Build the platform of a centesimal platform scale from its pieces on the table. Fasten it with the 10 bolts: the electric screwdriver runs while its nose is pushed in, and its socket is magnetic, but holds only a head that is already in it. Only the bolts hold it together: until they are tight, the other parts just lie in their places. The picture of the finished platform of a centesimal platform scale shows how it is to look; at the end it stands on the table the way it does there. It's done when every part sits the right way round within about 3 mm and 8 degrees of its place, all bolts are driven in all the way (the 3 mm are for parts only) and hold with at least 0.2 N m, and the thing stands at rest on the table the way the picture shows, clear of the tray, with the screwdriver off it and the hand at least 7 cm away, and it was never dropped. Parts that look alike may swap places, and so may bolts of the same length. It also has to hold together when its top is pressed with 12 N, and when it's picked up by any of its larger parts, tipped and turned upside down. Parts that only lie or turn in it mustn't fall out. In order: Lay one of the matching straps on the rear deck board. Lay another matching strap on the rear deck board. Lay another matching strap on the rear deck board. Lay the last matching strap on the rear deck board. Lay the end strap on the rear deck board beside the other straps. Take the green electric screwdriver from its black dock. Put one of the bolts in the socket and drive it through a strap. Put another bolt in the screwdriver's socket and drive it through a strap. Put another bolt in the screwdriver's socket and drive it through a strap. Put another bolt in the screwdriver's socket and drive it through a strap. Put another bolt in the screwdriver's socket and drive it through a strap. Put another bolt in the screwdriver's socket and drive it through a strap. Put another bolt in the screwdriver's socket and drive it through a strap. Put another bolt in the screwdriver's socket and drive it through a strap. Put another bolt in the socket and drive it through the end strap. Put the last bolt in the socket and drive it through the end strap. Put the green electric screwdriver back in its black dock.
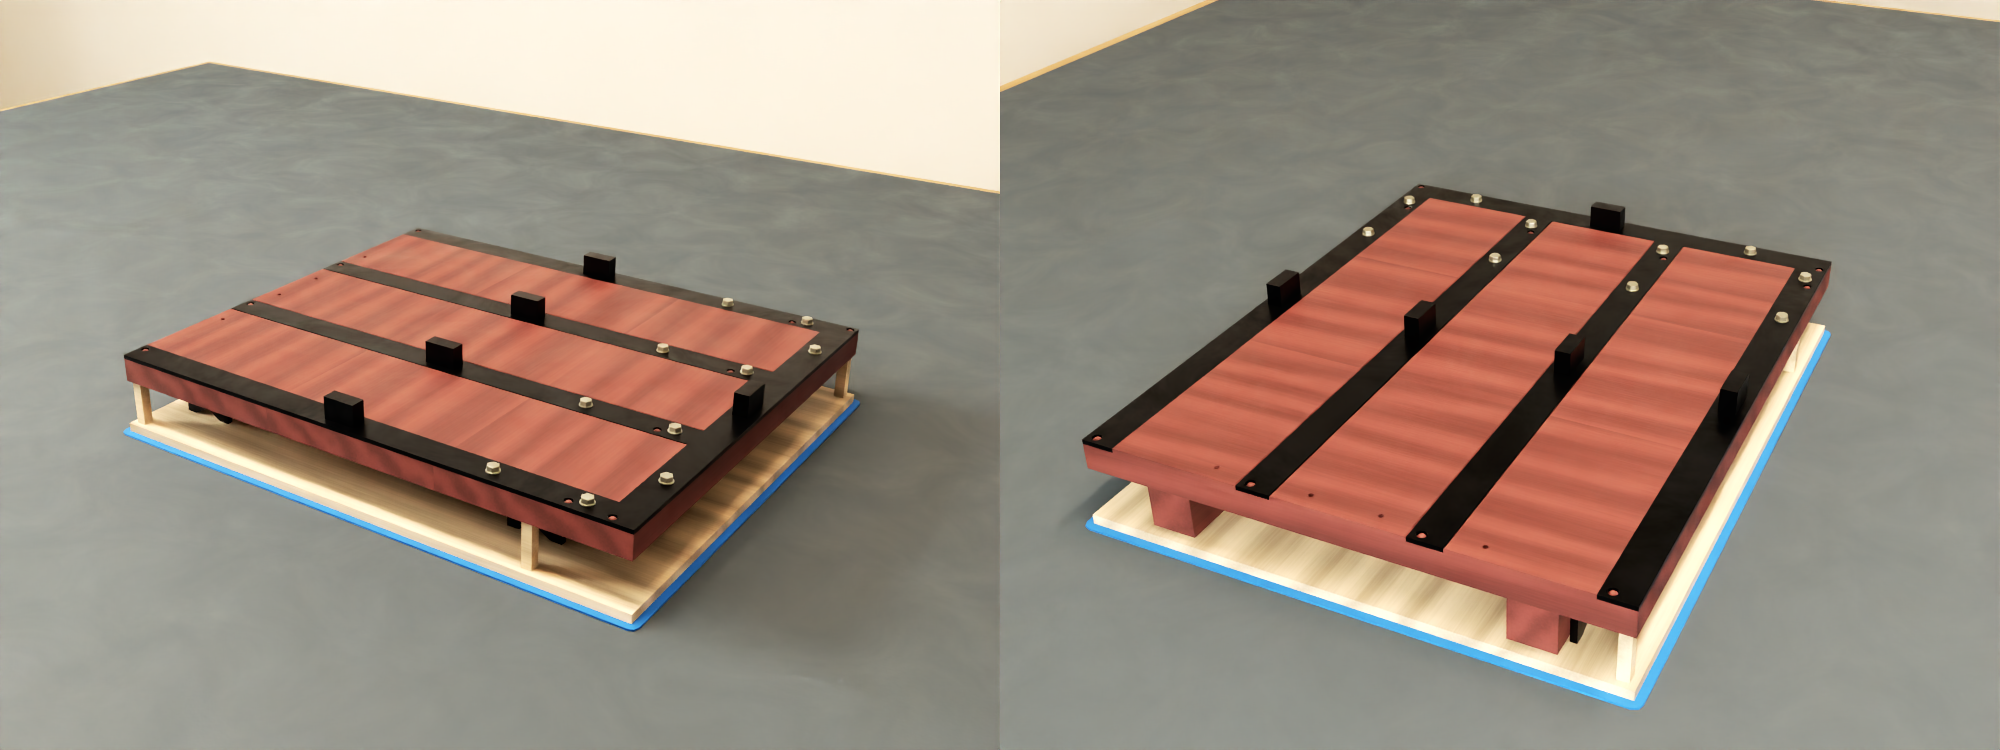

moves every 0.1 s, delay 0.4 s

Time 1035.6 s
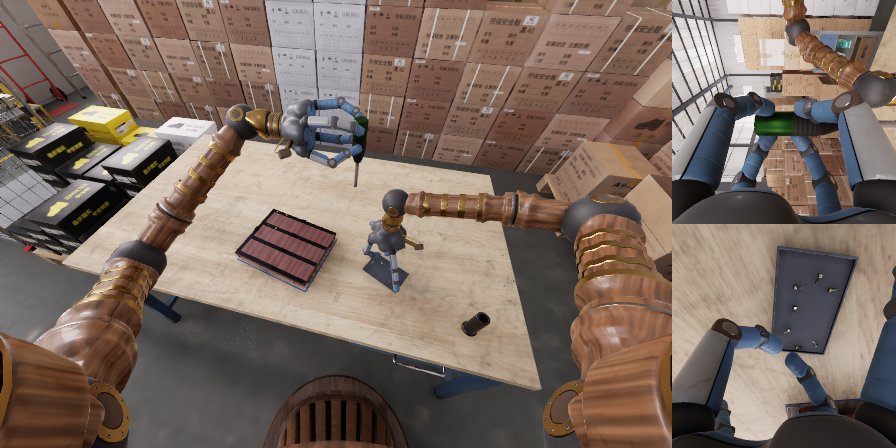C551 R544698374500600500402500480013t500484663i646500658m500516663r354500657e629592326 L512577381598501483487570430041t500532677i531501677m499471677r471499677e385624319 E500550

Lt497479489
Lt497479489
Lt497479489
Lt497479489
Lt497479489
Lt497479489
Lt497479489
Lt497479489
Lt497479489
Lt497479488
Lt497479488
Lt497479489
Lt497479489
Lt497479489
Lt497479489
Lt497479489
Lt497479489
Lt497479489
Lt497479489
Lt497479489
Lt497479489
Lt497479489
Lt497479489
Lt497479489
Lt497479489
Lt497479489
Lt497479489
Lt497479489
Lt497479489
Lt497479489
Lt497479489
Lt497479489
Lt497479489
Lt497479489
Lt497479489
Lt497479489
Lt497479489
Lt497479489
Lt497479489
Lt497479489
Lt497479489
Lt497479489
Lt497479489
Lt497479489
Lt497479489
R500500498 Lt497479489
R501506496500501500500 Lt497479489
R502513494500502500500 Lt497479489
R502516493 Lt497479489
R502516494500502500500e498508499 Lt497479489
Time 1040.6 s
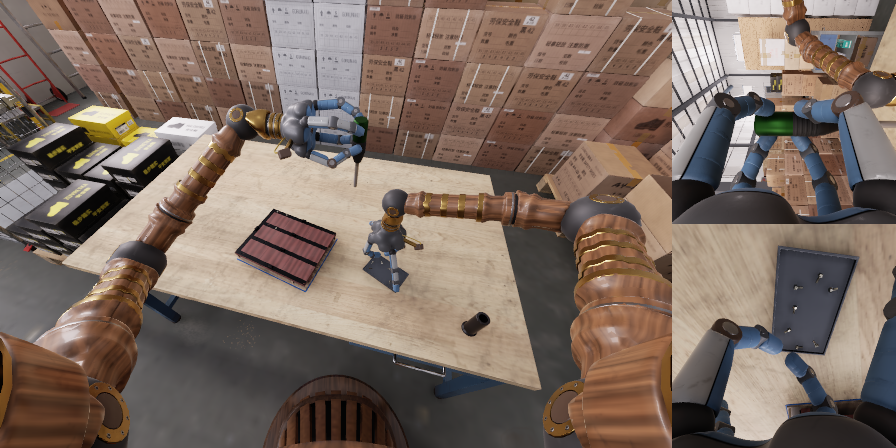C551 R544698374500600500402500480013t500484663i646500658m500516663r354500657e629592326 L512577381598501483487570430041t500532677i531501677m499471677r471499677e385624319 E500550

R501513495 Lt497479489
R500508497 Lt497479489
R500504498 Lt497479489
R500502499 Lt497479489
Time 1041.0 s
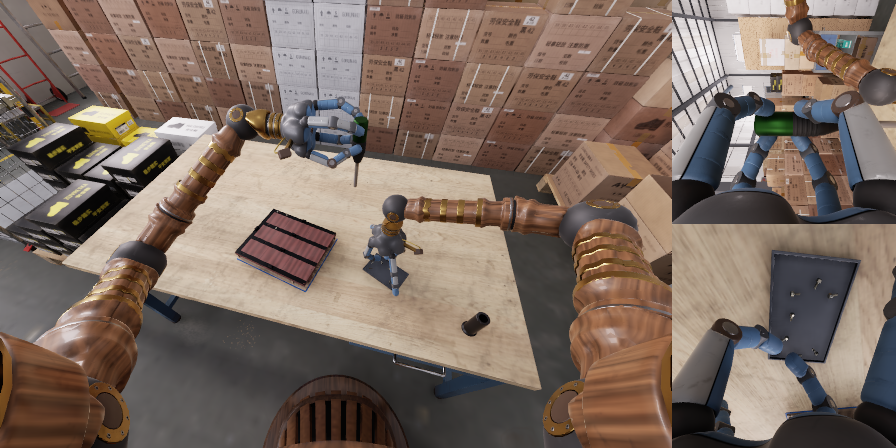C551 R544703372500600500402500482013t500484663i646500658m500516663r354500657e629596324 L512577381598501483487570430041t500532677i531501677m499471677r471499677e385624319 E500550

Lt497479489
Lt497479489
Rt500503500m500497500 Lt497479489
Rt500505500m500495500 Lt497479489
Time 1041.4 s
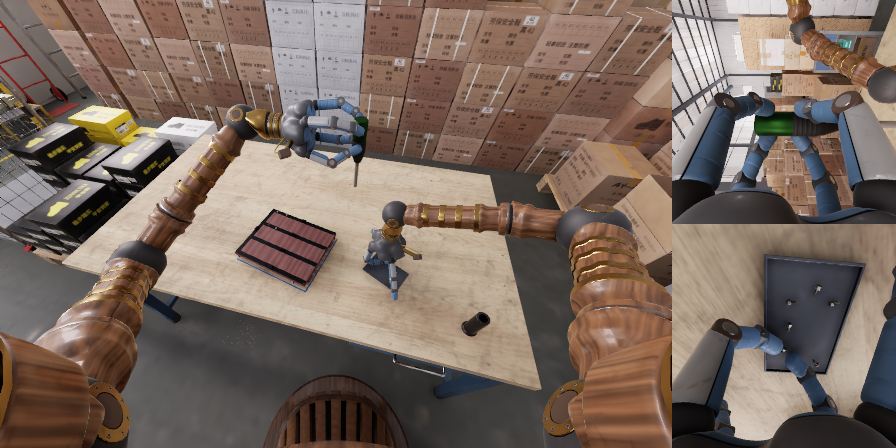C551 R545708371500600499401500483013t500484663i646500658m500516663r354500657e629598324 L512577381598501483487570430041t500532677i531501677m499471677r471499677e385624319 E500550

Rt500505500m500495500 Lt497479489
Rt500505500m500494500 Lt497479489
Rt500505500m500494500 Lt497479489
Rt500503499m500497499 Lt497479489
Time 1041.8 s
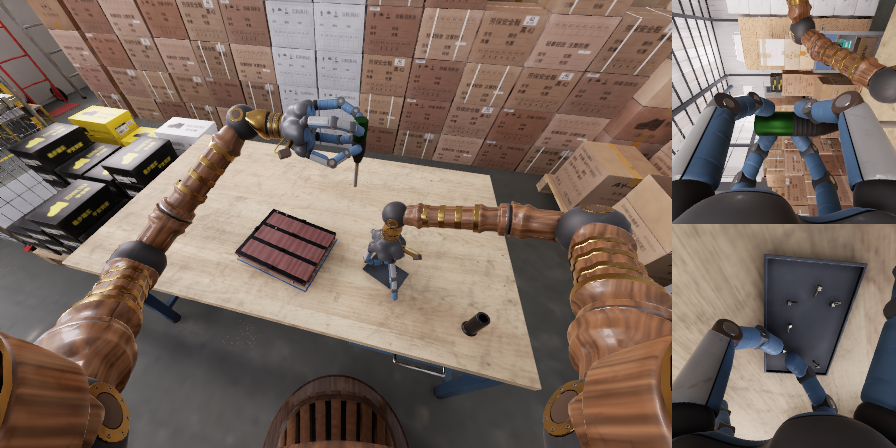C551 R545708371500600499401500483010t500486663i646500658m500515663r354500657e629598324 L512577381598501483487570430041t500532677i531501677m499471677r471499677e385624319 E500550

Rt500501498i497500502m500497497r503500503 Lt497479489
Ri495500504r507500506 Lt497479489
Ri495500504 Lt497479489
Rm500498498 Lt497479489
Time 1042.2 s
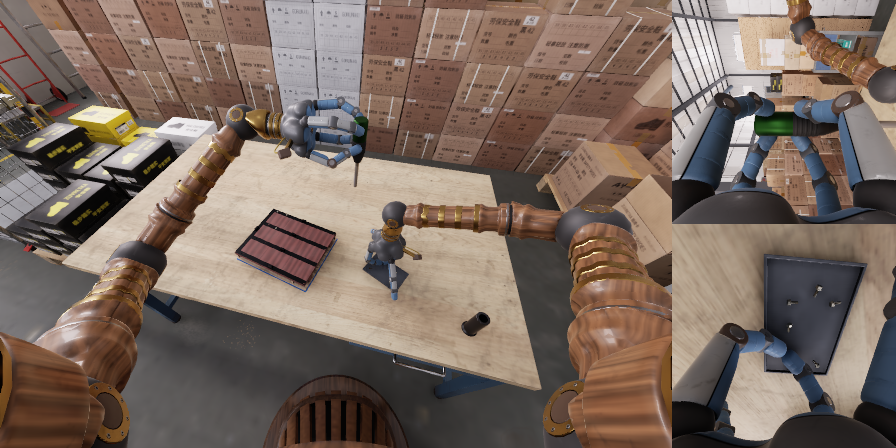C551 R545708371500600500401500483000t500491664i646500658m500510664r354500657e629598324 L512577381598501483487570430041t500532677i531501677m499471677r471499677e385624319 E500550

Ri496500503r505500504 Lt497479489
Ri496500503r505500504 Lt497479489
Lt497479489
Ri497500503 Lt497479489
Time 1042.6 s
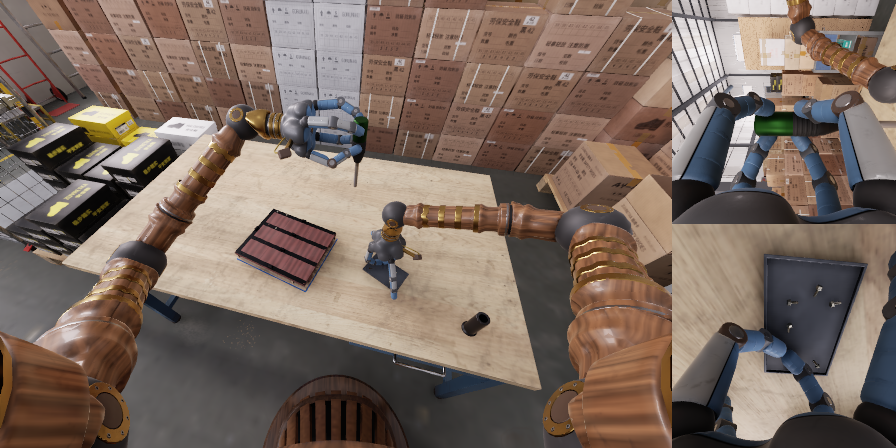C551 R545708371500600499401500483000t500490663i641500661m500510663r360500662e629598324 L512577381598501483487570430041t500532677i531501677m499471677r471499677e385624319 E500550

Lt497479489
R500497499i497500502 Lt497479489
R500495499 Lt497479489
R500493499 Lt497479489
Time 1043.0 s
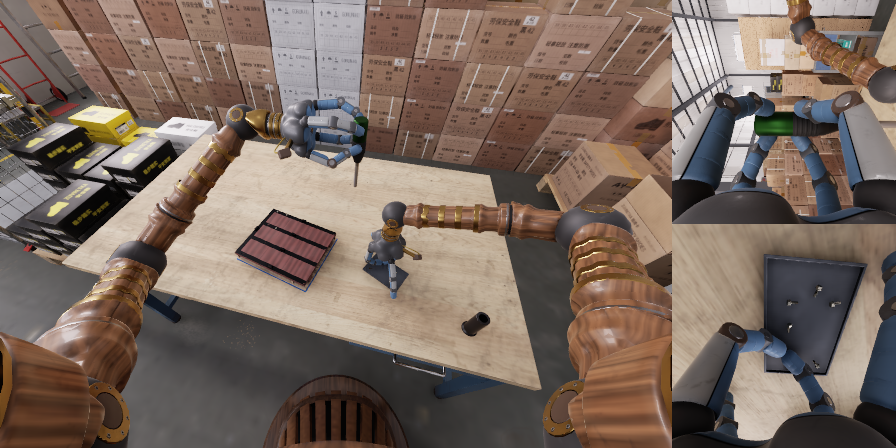C551 R545708371500600499401500483000t500490663i637500664m500510663r365500666e629598324 L512577381598501483487570430041t500532677i531501677m499471677r471499677e385624319 E500550

R499491499 Lt497479489
R499490500 Lt497479489
R500491500 Lt497479489
R500494499 Lt497479489
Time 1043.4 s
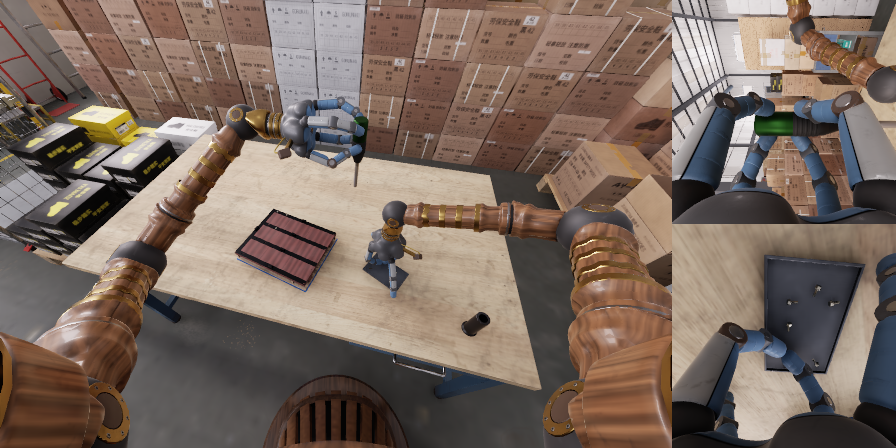C551 R545707371500600499401500483000t500490663i634500667m500510663r365500667e629597324 L512577381598501483487570430041t500532677i531501677m499471677r471499677e385624319 E500550

Lt497479489
Lt497479489
Lt497479489
Lt497479489
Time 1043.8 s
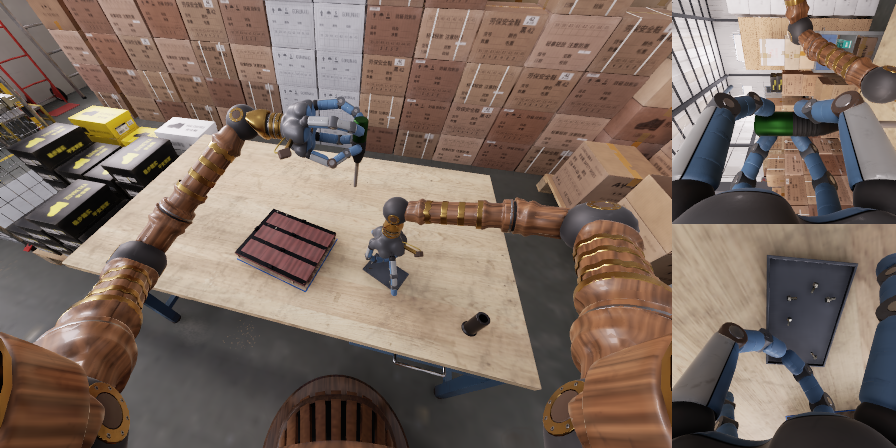C551 R545703371500600500401500483000t500490663i634500667m500510663r365500667e630595324 L512577381598501483487570430041t500532677i531501677m499471677r471499677e385624319 E500550

Lt497479489
Lt497479489
Lt497479489
Lt497479489
Lt497479489
Lt497479489
Lt497479489
Lt497479489
Lt497479489
Lt497479489
Lt497479489m519532479
Lt497479489
Lt497479489
Lt497479489
Lt497479489
Lt497479489
Lt497479489
Rm500499499 Lt497479489
Lt497479489
Lt497479489
Rm500498499 Lt497479489
Lt497479489
Lt497479489
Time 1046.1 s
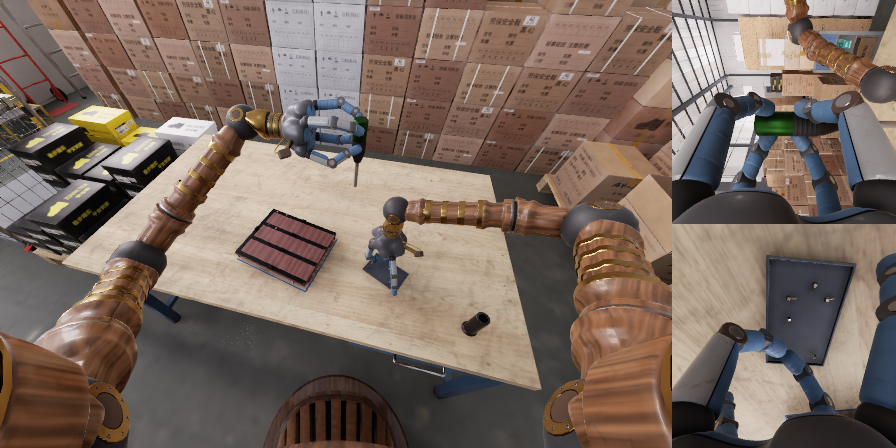C551 R545703371500600499401500483000t500490663i634500667m500510663r365500667e630595324 L512577381598501483487570430041t500532677i531501677m499471677r471499677e385624319 E500550

Lt497479489
R499500497501497500500t500502499 Lt497479489
R496502491501491500500 Lt497479489
R494505486500486500500 Lt497479489
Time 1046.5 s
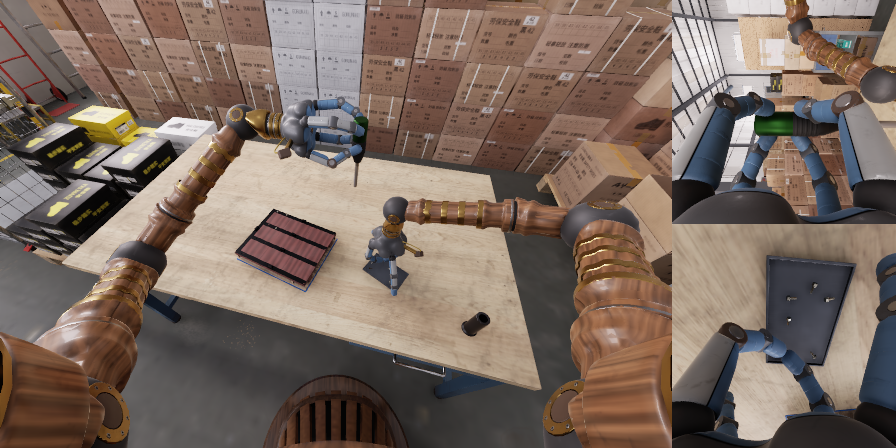C551 R545703371500600499401500483000t500490663i634500667m500510663r365500667e630595324 L512577381598501483487570430041t500532677i531501677m499471677r471499677e385624319 E500550

R493506485500484500500 Lt497479489
R494507487500486500500 Lt497479489
R497507492500492500500e495500503 Lt497479489
R499506497 Lt497479489
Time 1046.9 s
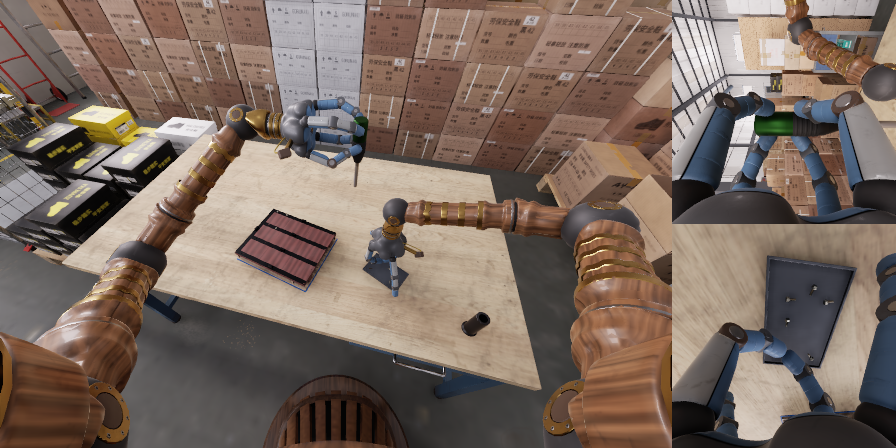C551 R543704369500600500403500474000t500491663i634500667m500510663r365500667e630595324 L512577381598501483487570430041t500532677i531501677m499471677r471499677e385624319 E500550

R500503499 Lt497479489
Rt500501499m500499499 Lt497479489
Rt500501500m500499500 Lt497479489
Rt500499500m500501500 Lt497479489
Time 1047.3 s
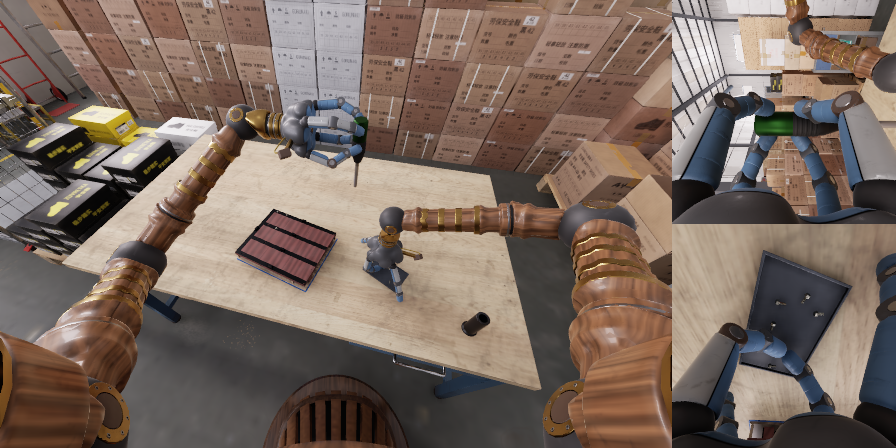C551 R542708365500600500409500459000t500491663i634500667m500510663r365500667e629596325 L512578381598501483487570430041t500532677i531501677m499471677r471499677e385624319 E500550

Rt500498500m500502500 Lt497479489
Rt500497500m500503500 Lt497479489
Rt500496500i503500498m500504500r497500498 Lt497479489
Ri508500495r493500495 Lt497479489
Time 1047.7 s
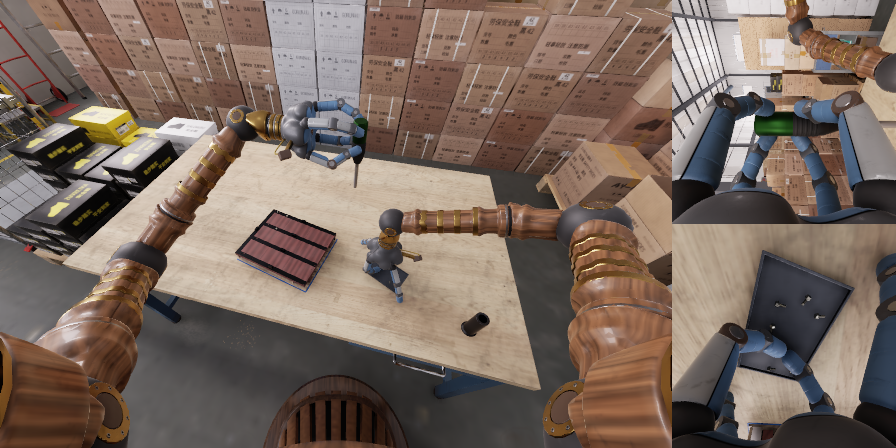C551 R542709365500600500409500459000t500491663i634500667m500510663r365500667e628596325 L512578381598501483487570430041t500532677i531501677m499471677r471499677e385624319 E500550

Rt500498500i509500494r492500494 Lt497479489
Ri507500494r494500495 Lt497479489
Ri504500496r496500496 Lt497479489
R500497499i503500497r497500497 Lt497479489
